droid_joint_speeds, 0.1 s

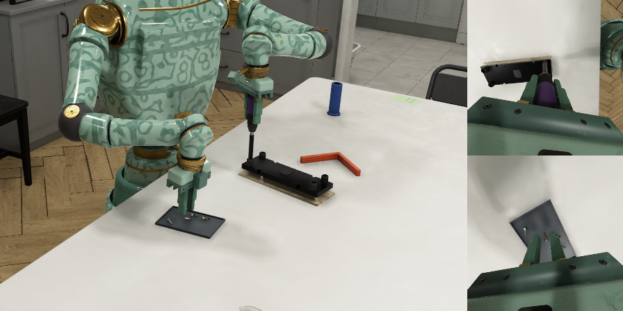R joints 56 39 -54 92 104 -124 -105, 493 -250 37, -9 -1 -100, -18 98 1, 19. L joints 87 21 -78 112 127 -126 34, 410 44 183, 0 0 -100, -98 17 0, 31. Torso joints 280. Base. Camera 1615 -1150 851, -66 62 -42, 67 74 5

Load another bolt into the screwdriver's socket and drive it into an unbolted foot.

[-0.04, -0.02, 0.01, -0.04, -0.08, 0.05, -0.06, 0.91, 0.00, 0.00, 0.00, 0.00, 0.00, 0.00, 0.00, 1.00, 0.000, 0.000, 0.000, 0.00]
